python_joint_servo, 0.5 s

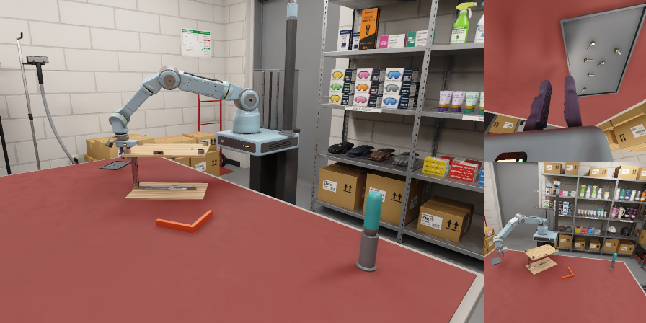R joints 23 69 -18 68 8 54 80, 603 -339 55, -2 0 -100, 65 -76 -1, 20. Torso joints 588. Base. Camera 1219 1222 450, -66 -71 -26, -73 68 1
arm.servo_j([0.400, 1.211, -0.306, 1.194, 0.140, 0.935, 1.389])
arm.gripper.move(0.020)
torso.move(0.588)
base.move(0.000, 0.000, 0.000)

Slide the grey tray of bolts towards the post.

arm.servo_j([0.429, 1.236, -0.306, 1.174, 0.171, 0.920, 1.410])
